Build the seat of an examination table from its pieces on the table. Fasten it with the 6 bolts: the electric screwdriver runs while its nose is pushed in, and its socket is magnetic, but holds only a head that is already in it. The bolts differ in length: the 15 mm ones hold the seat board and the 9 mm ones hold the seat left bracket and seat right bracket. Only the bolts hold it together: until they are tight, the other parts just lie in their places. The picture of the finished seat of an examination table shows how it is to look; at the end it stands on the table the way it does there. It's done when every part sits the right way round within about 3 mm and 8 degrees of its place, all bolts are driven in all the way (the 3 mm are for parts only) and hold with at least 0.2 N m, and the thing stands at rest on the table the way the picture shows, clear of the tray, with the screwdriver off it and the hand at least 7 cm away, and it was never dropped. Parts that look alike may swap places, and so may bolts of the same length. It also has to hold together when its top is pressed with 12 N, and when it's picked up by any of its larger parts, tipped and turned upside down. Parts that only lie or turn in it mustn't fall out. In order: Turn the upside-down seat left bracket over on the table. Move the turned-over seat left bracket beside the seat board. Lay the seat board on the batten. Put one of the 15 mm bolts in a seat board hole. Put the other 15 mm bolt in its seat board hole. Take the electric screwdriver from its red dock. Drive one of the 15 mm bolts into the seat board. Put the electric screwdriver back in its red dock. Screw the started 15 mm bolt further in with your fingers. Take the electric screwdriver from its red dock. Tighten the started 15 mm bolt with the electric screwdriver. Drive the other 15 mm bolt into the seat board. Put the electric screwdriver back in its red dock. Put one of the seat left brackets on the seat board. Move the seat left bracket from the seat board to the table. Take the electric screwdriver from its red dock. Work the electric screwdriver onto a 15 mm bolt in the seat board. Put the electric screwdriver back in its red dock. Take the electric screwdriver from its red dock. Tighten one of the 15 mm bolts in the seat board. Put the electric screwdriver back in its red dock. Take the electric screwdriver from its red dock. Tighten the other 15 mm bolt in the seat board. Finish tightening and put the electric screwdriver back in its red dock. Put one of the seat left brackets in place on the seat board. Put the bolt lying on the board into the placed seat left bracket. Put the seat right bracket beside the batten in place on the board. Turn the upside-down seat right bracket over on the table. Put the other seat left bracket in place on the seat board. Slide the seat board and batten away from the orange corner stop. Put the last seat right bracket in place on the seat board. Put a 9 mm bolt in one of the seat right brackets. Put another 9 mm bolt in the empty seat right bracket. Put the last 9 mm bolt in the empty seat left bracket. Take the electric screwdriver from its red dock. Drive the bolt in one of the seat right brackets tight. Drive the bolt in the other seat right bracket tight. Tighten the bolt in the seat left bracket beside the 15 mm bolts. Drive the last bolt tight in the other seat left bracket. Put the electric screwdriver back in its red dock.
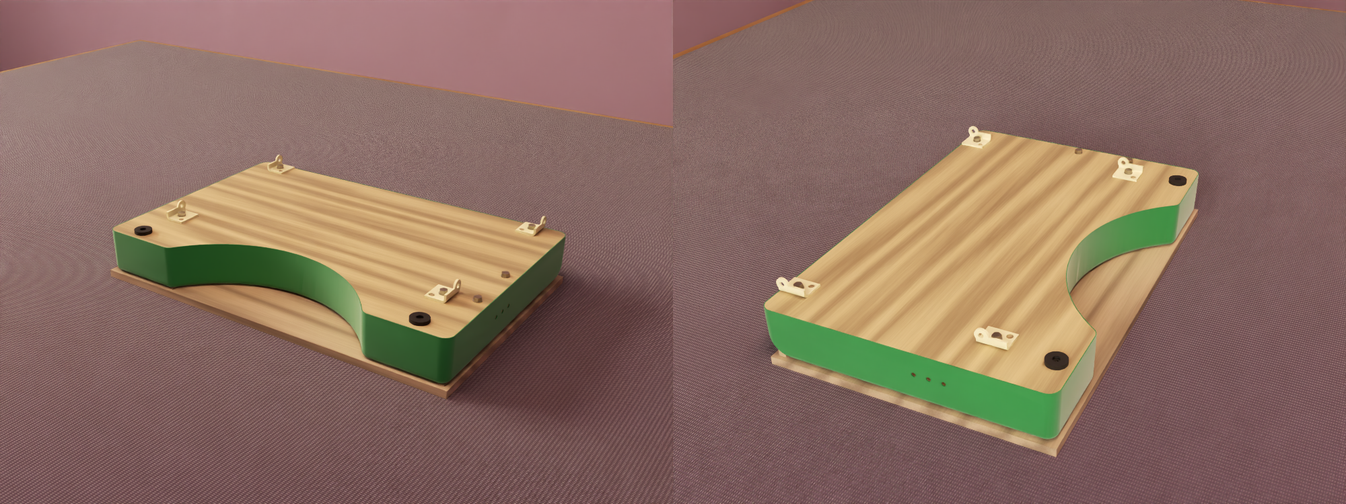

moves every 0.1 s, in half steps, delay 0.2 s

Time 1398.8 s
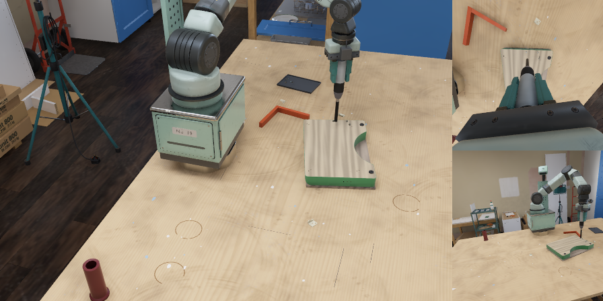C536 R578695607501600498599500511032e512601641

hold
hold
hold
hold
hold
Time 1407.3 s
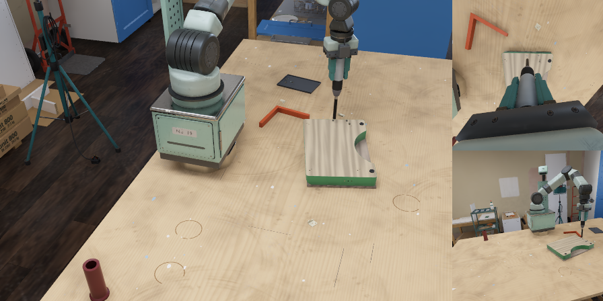C536 R577695612501600498599500511032e510601643

R500502511
R500502511
R499502509
R500504506
R501504504
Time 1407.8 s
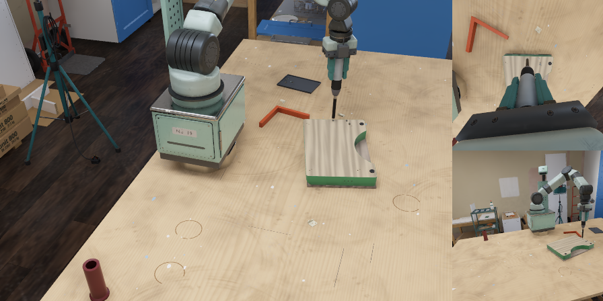C536 R577696614501600498599500511032e509602644

hold
R500502500
R500502500
R500502500
R500502500
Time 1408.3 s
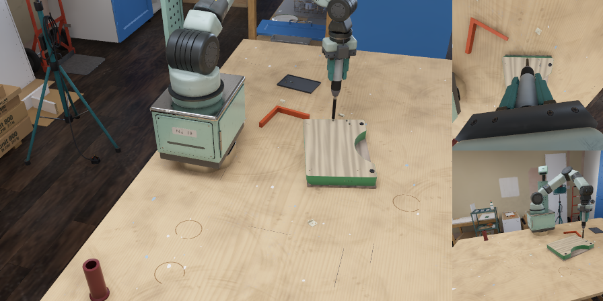C536 R577697615501600498599499511032e509603644

R500502500
R500502500
R500502500
R500502500
R498502501
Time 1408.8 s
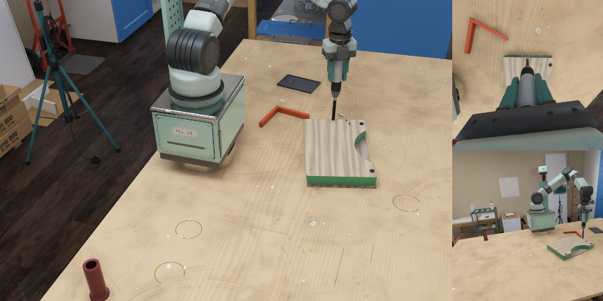C536 R577698615501600498599499511032e510603645

R498504501
R500506500
R500508500
R498498501
R498496501
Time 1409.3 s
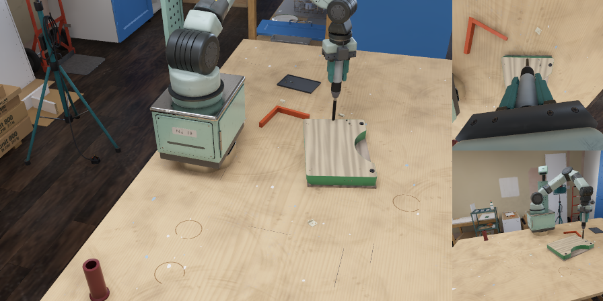C536 R577699615501600498599499511032e510603645

hold
hold
hold
hold
hold
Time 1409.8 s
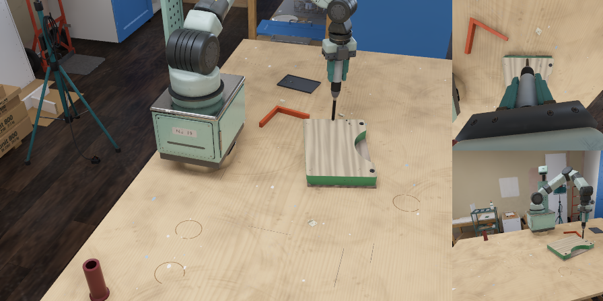C536 R577698615501600498599500511032e510603644

hold
hold
hold
R500500500
R500502500
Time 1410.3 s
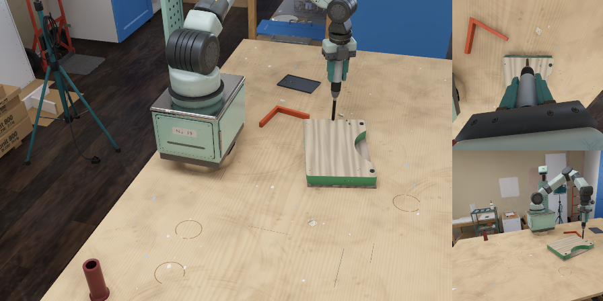C536 R577698615501600498599499511032e510603644

R500504500
hold
hold
hold
hold
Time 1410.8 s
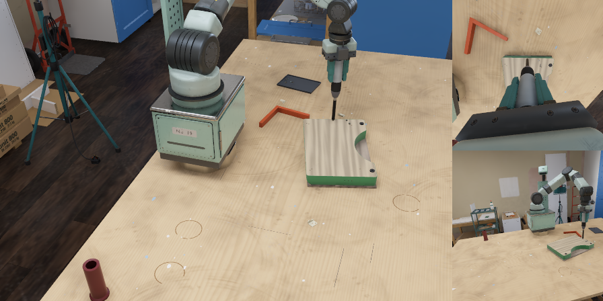C536 R577698615501600498599499511032e510603644

hold
hold
hold
hold
hold
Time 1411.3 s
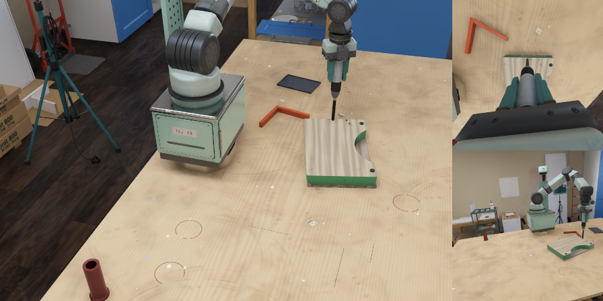C536 R577698615501600498599500511032e510603644

hold
hold
hold
hold
hold
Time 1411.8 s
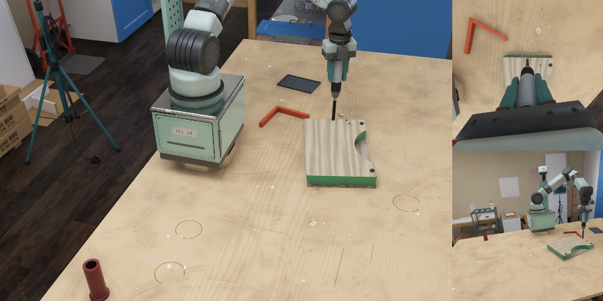C536 R577698615501600498599499511032e510603645

hold
hold
hold
hold
hold
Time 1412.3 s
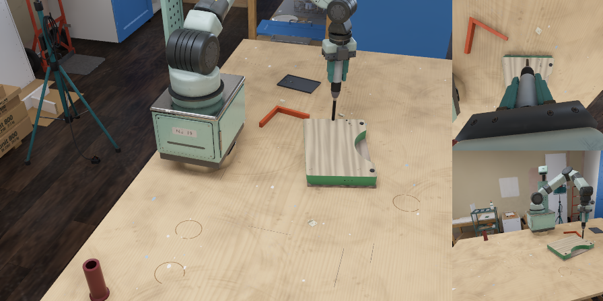C536 R577699615501600498599499511031e509603645

hold
hold
hold
hold
hold
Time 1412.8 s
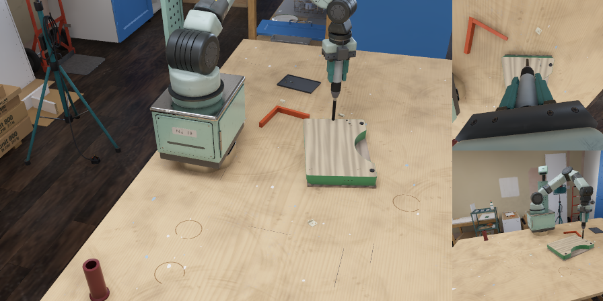C536 R577698615501600498599500511032e510603645

hold
hold
hold
hold
hold
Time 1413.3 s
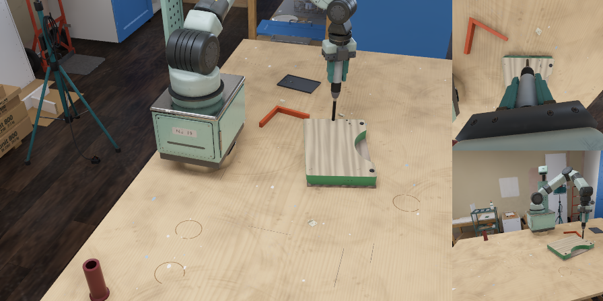C536 R577699615501600499599499511031e510603644

hold
hold
hold
R500502500
R500500500
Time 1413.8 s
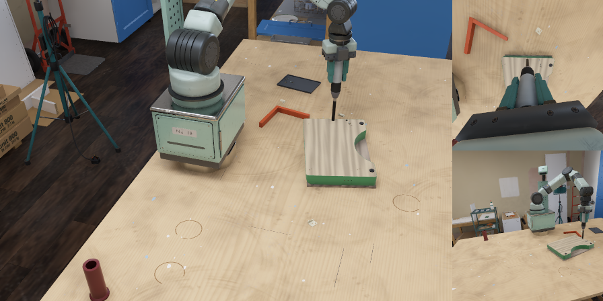C536 R577699615501600498599500511031e510603645

hold
hold
hold
hold
hold
